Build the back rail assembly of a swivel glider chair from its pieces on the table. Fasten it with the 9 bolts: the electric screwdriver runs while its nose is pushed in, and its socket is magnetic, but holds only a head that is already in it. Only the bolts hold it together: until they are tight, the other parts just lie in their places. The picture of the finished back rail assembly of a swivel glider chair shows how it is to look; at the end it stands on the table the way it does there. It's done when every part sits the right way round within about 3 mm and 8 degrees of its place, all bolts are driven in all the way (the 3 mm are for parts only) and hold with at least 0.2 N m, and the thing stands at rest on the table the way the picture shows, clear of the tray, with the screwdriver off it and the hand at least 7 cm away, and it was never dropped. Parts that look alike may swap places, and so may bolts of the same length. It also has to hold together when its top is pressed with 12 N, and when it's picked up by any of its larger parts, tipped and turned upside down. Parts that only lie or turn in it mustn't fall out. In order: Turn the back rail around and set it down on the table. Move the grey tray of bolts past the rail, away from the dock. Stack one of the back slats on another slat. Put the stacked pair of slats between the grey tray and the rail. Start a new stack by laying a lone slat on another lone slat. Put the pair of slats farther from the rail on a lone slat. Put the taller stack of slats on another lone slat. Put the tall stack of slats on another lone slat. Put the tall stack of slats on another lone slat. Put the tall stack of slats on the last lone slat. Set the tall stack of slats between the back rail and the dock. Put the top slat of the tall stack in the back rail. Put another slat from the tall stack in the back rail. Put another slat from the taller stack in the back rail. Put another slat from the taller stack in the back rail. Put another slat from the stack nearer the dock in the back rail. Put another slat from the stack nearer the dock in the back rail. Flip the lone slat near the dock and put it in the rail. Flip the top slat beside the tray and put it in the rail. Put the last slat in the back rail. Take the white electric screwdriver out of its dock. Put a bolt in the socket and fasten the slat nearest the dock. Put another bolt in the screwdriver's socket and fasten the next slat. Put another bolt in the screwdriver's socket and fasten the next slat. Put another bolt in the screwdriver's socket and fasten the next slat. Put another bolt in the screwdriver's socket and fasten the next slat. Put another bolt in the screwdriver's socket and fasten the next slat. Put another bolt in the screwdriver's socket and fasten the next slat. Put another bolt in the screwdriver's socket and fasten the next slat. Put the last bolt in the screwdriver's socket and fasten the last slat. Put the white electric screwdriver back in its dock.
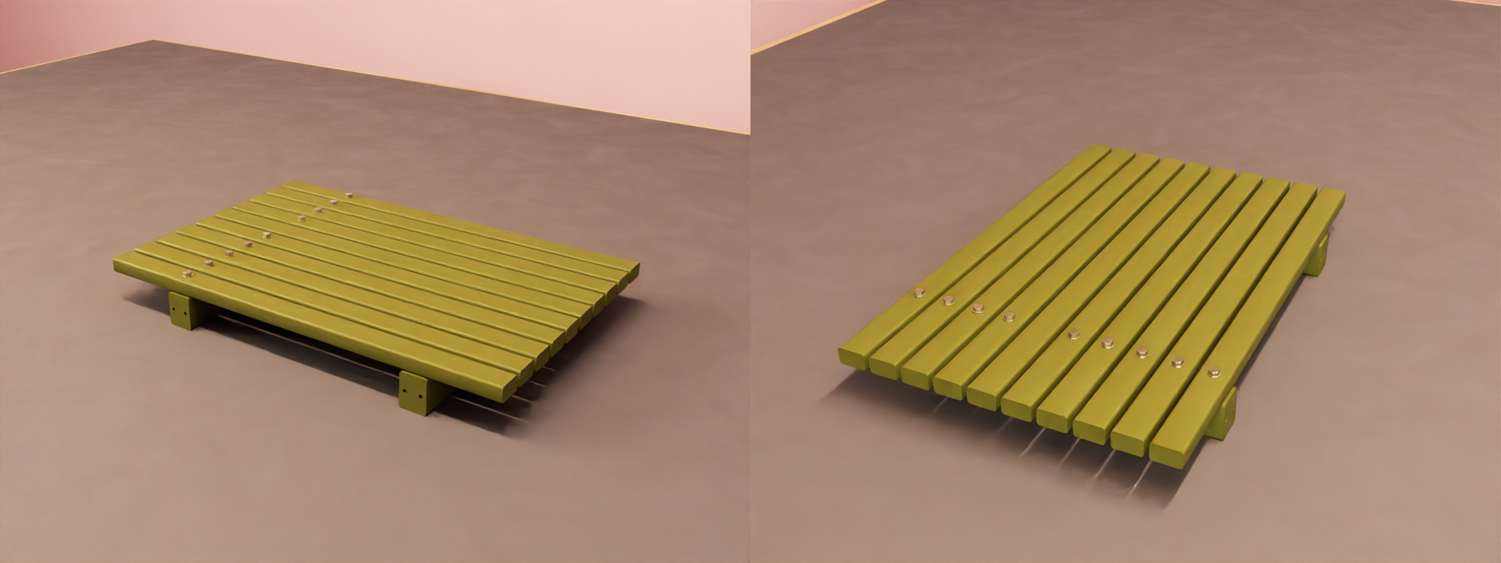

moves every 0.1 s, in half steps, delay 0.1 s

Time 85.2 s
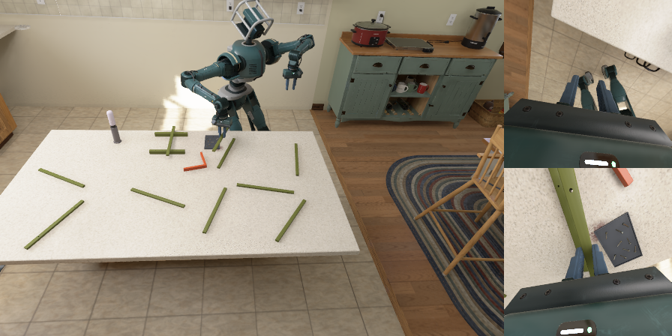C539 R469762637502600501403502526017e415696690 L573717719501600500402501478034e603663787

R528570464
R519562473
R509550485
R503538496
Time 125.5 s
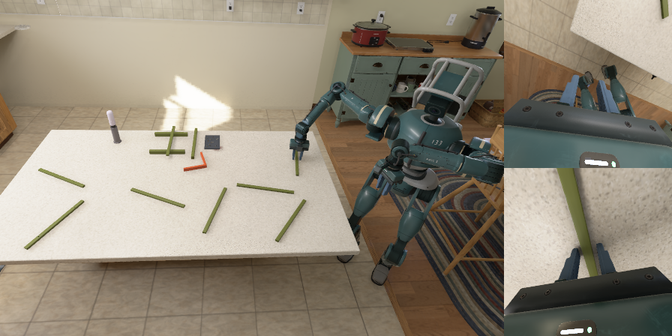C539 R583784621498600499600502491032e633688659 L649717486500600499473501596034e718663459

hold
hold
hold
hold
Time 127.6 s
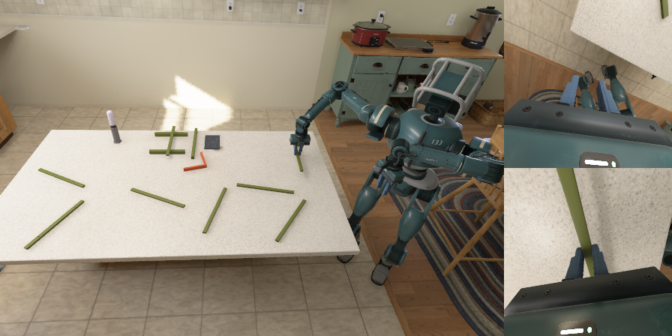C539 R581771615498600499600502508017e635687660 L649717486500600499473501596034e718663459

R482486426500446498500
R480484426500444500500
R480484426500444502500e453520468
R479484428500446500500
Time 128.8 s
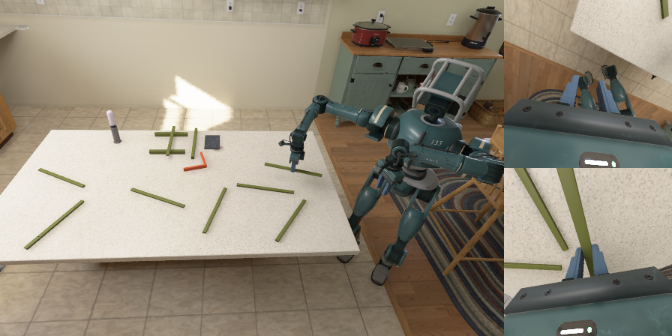C539 R567761566500600498522502598017e604697633 L649717486500600499473501596034e718663459

R478482423500444500500
R480484424500444500500
R480484426500446502500
R478482425500444502500
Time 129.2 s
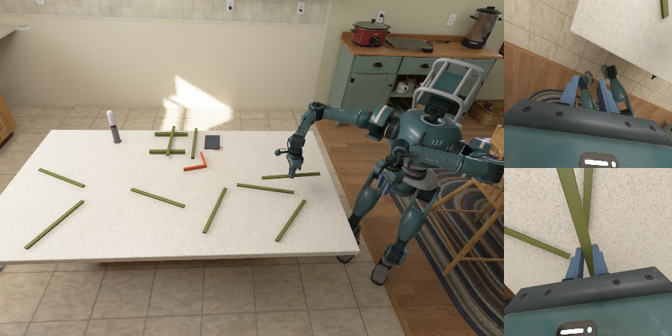C539 R562757549501600499479502598017e596700618 L649717486500600499473501596034e718663459

R477482427500446500500e482496426
R477482427500446500500 Le500502500
R477484427498446502500e488496423
R478484425500444502500 Le502504502
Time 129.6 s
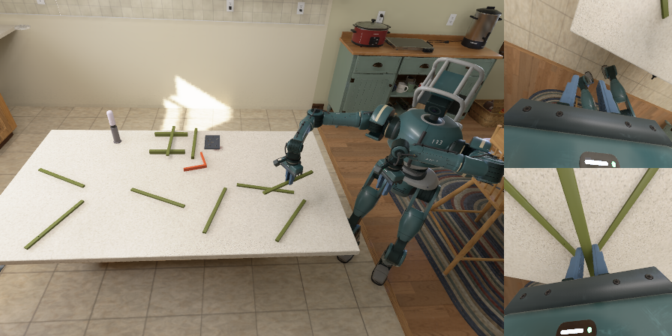C539 R557753532502600499441502581017e592700601 L649718486500600499473501596034e718663459

R479484432500450502500e496488422
R484490449500462500500
R488490464498474500500
R496498485500486502500
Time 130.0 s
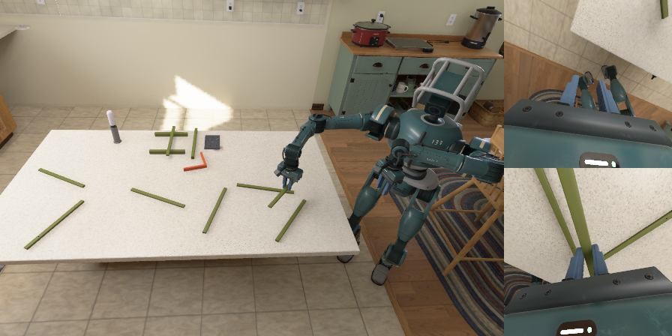C539 R554750519502600499419502558017e591699585 L648717486500600499473501596034e718663460

R498500498500496502500
R500500500
hold
hold
hold
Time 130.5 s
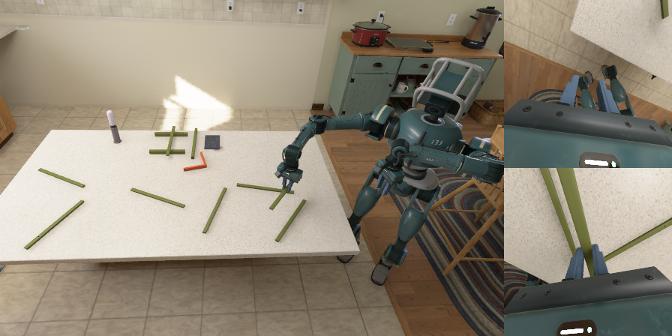C539 R553750517501600499415502553017e591699583 L649717486500600499473501596034e718663459

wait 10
R500502498
R506514491
R511528480
R518548462
R524564451
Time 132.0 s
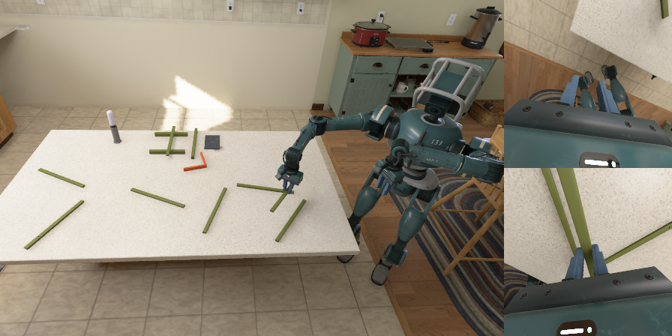C539 R554753515501600499415502553017e592700581 L649717486500600499473501596034e718663459

R525570445
R523568449500500500500
R519566459
R515562470
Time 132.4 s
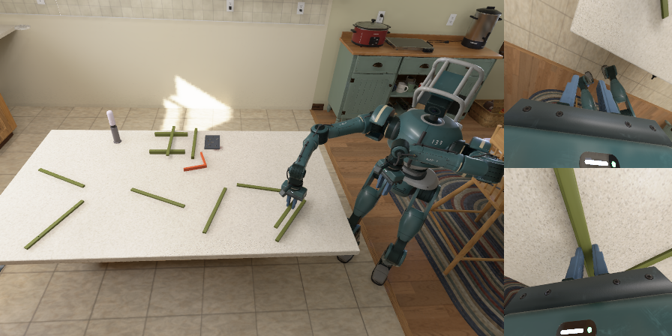C539 R559768504502600500415502553017e594707570 L649717486500600499473501596034e718663459

R507550485
R501536496
R500522500
R502510500
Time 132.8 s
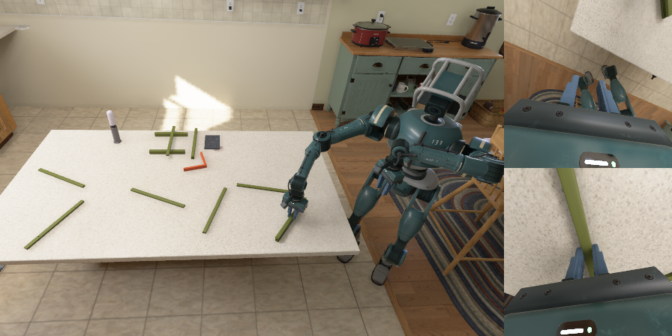C539 R561780500502600500416502554017e597712565 L649717486500600499473501596034e718663459

hold
R500500502500500500514
R500500500500500498509
hold
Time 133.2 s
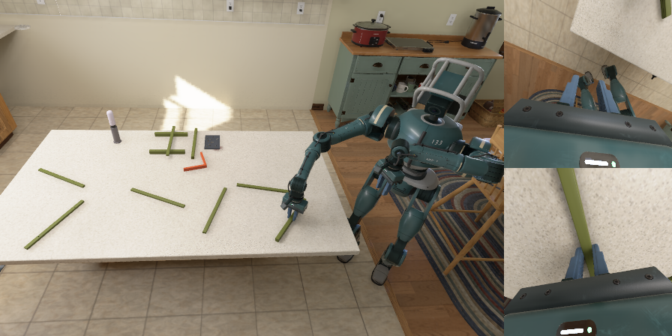C539 R561781500502600499415502553022e597713565 L649717486500600499473501596034e718663459

hold
hold
R500504500
R502506500
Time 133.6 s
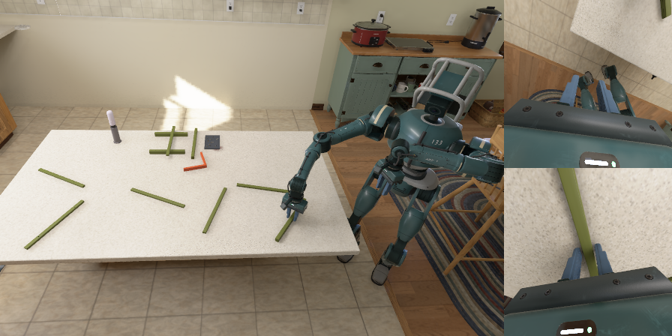C539 R562781500502600500415502553026e598713565 L649717486500600499473501596034e718663459

R502510500e498496502
R500510502
R500506502
R500504500
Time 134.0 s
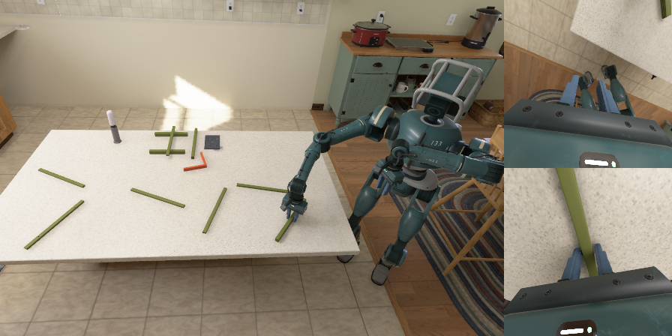C539 R562783500502600500416502553026e597713565 L648717486500600499473501596034e718664460

R500504500
hold
R500500500500500502474
hold
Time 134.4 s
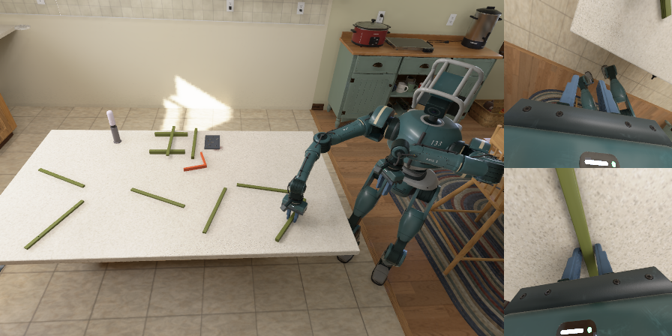C539 R562784500502600500415502553026e597713564 L649717486500600499473501596034e718663460

hold
hold
hold
hold
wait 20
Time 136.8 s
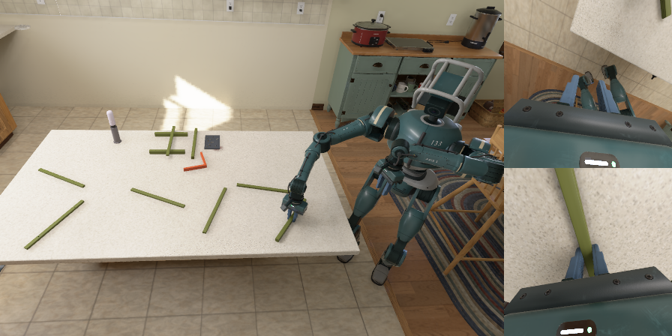C539 R562784500502600500415502553017e597713565 L649717486500600499473501596034e718663460

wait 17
R500496500
R500484500
R499468504500498500500
R496448512500492498500
R489442529500482498500
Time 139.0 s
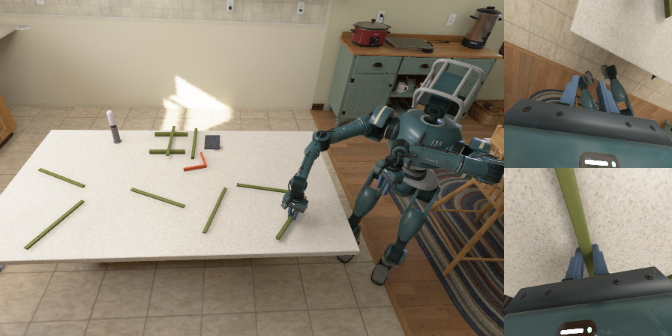C539 R562780500502600500415502553017e596712566 L648717486500600499473501596034e718663460

R479454553500466500500
R472468574500456500500
R466472584500450500500
R468476586500448500500
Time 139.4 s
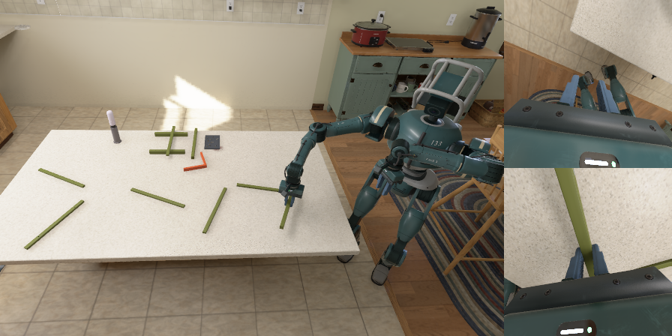C539 R557769513502600500404502526017e593707578 L648717486500600499473501596034e718664460

R468478586500446498500
R467480588502446498500e498482564
R468482582500448500500
R468480582500446500500
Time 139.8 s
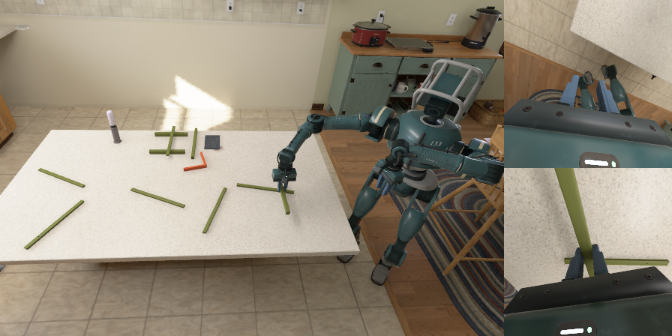C539 R550765530502600501400502490017e591704593 L648717486500600499473501596034e718664460

R468478582500446500500
R468478586500446500500
R468478586500446500500
R468478586500446500500e511484544
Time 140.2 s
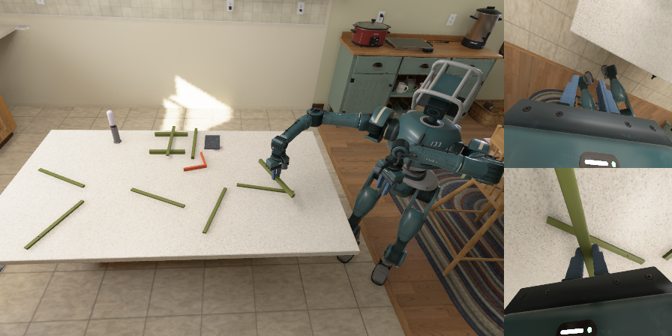C539 R542760551501600501416502446017e593702606 L648717486500600499473501596034e718664460

R465476588500446500500
R466478586500446500500
R468482586502446502500
R468480586500446502500
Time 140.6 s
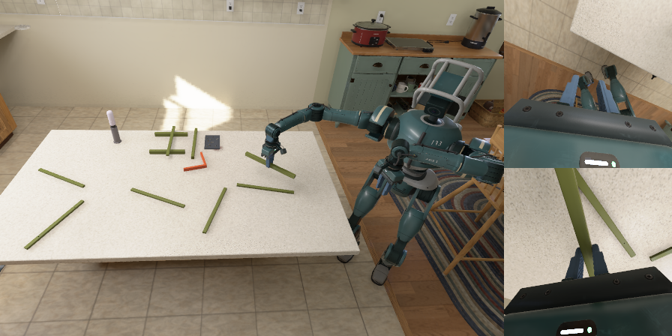C539 R535755570501600501445502417017e595699615 L648717486500600499473501596034e718663460

R468478584500448500500
R470480574500454500500
R479486553500466500500
R488492535502478500500
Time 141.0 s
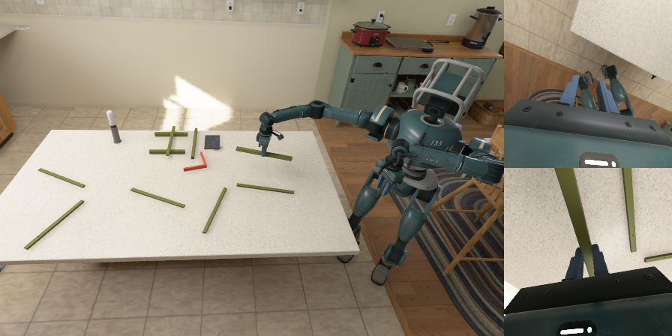C539 R529751587500600501478501402017e597698619 L648717486500600499473501596034e718663460

R495496515
R497498504
hold
hold
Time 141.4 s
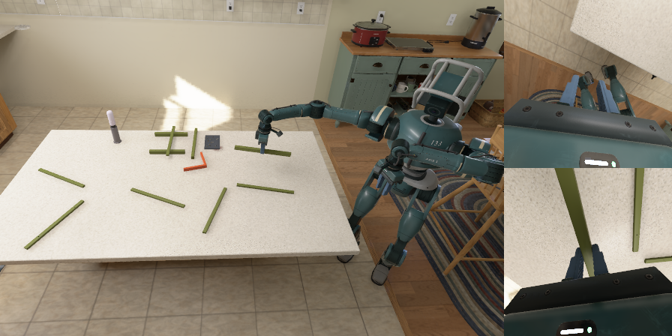C539 R528751590500600502484502401017e597698620 L649717486500600499473501596034e718663460

hold
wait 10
R502506488
R505514472
R506530450500498500500
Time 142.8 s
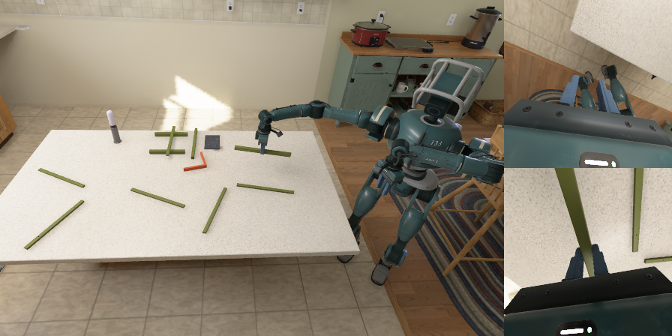C539 R528751589500600502484502401017e597698619 L649717486500600499473501596034e718663460

R509544431
R510550416
R510550413e487512453
R512550413
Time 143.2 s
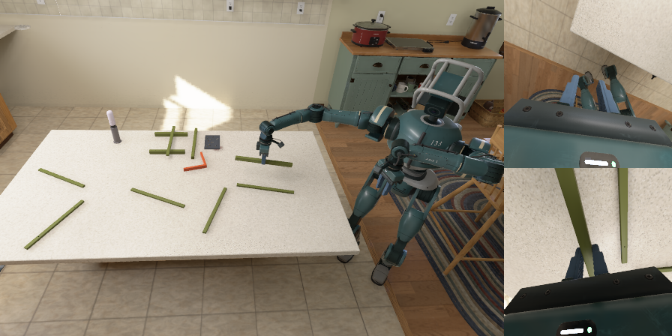C539 R530760575500600502485502401017e594701613 L648717486500600499473501596034e718663460

R512550415
R512550427
R510550439
R504546462
